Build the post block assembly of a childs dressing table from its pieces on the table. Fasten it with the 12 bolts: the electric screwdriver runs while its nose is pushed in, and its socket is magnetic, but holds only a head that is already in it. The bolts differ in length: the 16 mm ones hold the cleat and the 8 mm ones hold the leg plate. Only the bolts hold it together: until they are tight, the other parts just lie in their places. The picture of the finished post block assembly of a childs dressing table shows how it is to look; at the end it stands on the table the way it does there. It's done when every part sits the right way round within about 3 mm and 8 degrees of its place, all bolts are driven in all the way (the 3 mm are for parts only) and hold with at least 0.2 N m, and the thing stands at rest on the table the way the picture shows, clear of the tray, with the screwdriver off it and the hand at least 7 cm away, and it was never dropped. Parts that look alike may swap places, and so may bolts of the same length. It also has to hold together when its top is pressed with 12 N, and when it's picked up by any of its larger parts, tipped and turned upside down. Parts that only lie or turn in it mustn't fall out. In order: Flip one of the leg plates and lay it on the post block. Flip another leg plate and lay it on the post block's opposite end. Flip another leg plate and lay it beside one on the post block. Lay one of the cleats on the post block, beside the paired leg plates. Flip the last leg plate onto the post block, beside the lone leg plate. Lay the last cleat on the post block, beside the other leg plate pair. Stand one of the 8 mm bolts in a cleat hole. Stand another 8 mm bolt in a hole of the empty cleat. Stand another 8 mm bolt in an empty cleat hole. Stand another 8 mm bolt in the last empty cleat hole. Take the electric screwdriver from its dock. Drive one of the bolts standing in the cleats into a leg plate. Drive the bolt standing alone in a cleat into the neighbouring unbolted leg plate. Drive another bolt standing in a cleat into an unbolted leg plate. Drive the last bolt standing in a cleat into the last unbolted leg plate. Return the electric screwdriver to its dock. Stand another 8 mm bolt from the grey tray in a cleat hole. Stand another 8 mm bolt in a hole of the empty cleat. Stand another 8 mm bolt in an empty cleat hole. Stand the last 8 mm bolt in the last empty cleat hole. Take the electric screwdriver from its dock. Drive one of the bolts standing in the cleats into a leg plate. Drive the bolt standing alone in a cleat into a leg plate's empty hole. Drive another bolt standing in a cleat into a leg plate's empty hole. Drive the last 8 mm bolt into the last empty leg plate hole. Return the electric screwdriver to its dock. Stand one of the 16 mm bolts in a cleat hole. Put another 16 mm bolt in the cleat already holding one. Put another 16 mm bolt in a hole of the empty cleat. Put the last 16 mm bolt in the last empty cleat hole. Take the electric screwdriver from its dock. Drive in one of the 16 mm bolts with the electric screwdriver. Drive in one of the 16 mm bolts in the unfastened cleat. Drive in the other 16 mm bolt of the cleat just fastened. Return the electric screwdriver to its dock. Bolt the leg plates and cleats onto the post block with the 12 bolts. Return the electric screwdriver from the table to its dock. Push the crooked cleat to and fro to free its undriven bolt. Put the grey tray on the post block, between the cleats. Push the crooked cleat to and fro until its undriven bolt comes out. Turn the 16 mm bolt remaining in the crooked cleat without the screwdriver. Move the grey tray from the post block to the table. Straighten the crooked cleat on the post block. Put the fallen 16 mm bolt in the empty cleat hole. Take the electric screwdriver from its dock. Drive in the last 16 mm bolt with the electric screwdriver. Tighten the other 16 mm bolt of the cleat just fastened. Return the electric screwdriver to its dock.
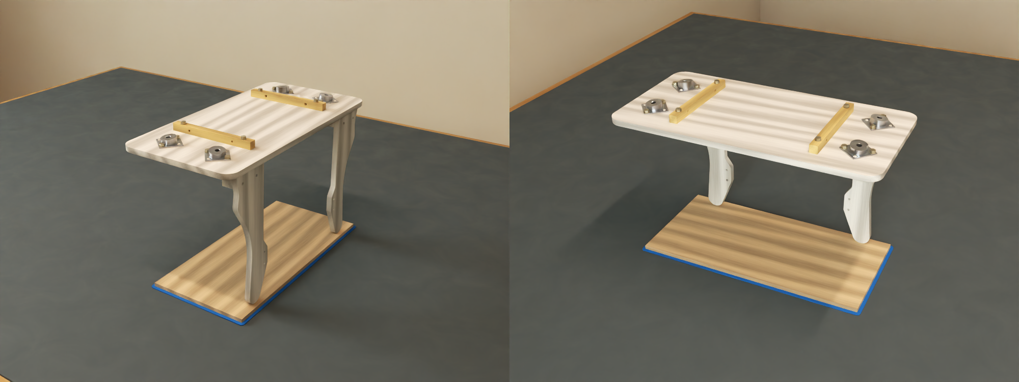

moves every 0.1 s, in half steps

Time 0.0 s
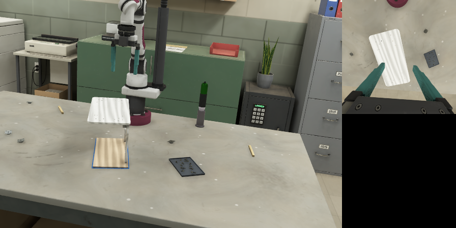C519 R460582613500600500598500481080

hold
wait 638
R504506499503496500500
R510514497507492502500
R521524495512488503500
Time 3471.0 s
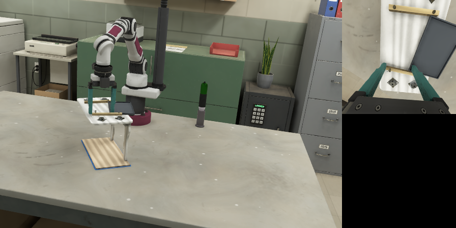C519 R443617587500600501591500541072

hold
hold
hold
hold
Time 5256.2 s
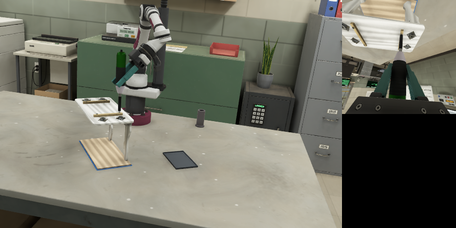C519 R455588586438570465549499413035

R500504500
R501504502
R501504502
R501504502
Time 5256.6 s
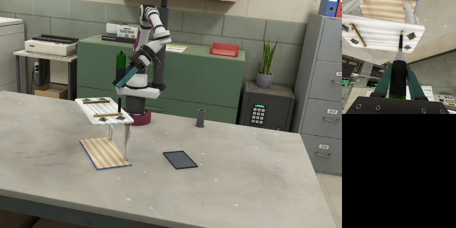C519 R455589586438570465549499413035

hold
R500506500
hold
hold
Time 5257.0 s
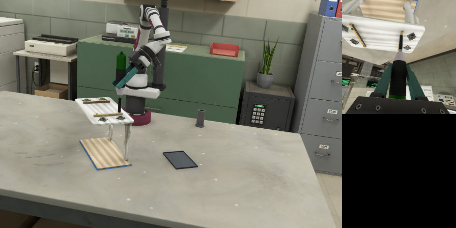C519 R455589586438570465549499413035

R500504500
hold
R500504500
hold
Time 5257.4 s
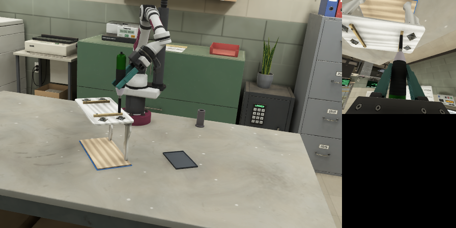C519 R455590586438570465549499413035

hold
hold
hold
R502504499
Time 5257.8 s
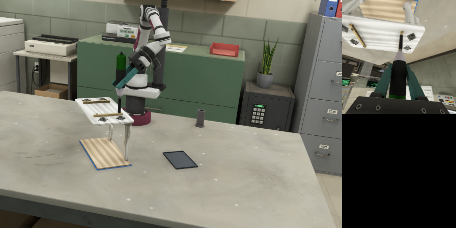C519 R455590586438570465549499413035

hold
hold
hold
R500504500
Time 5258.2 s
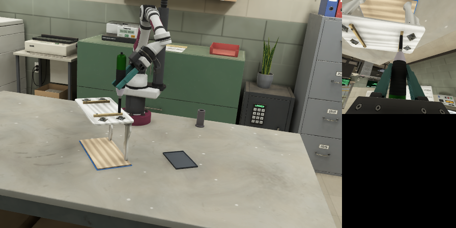C519 R456590586438570465549500413035

hold
hold
hold
hold
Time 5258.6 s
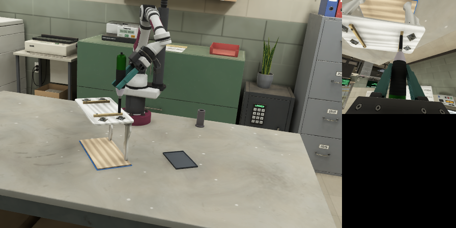C519 R456590586438570465549500413035

R500504500
hold
R500506500
hold
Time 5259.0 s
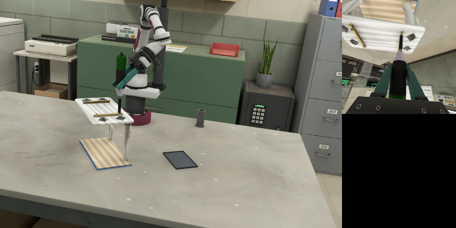C519 R456590586438570465549500413035

hold
hold
R500504500
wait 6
R502506499
hold
hold
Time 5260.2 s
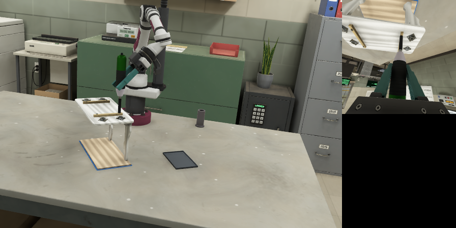C519 R456590586437570465549500413035

hold
hold
hold
hold
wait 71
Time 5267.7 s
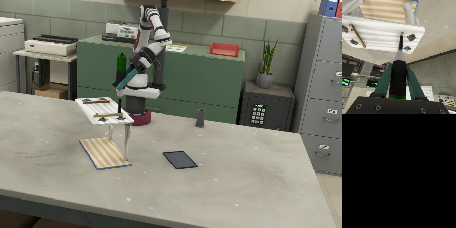C519 R456590586437570465549500413035

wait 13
R500502500
R500500500
R500498500
R500494500
